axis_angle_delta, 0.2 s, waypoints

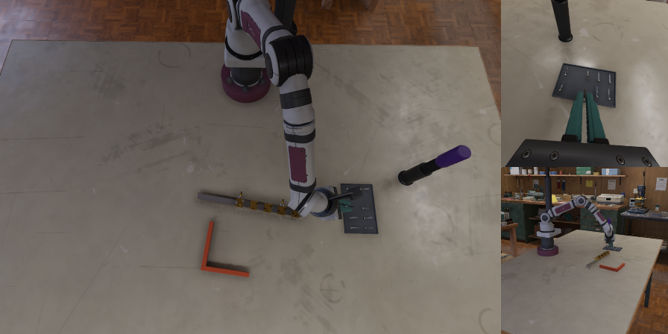R 438 290 43, -7 66 -75, 100 9 -1, 6. Camera 559 9 781, -30 1 -95, -1 100 1

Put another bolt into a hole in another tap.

position: 0.0 -3.5 1.6; rotation: -0.93 0.23 -0.29 12.3; gripper: 0.0
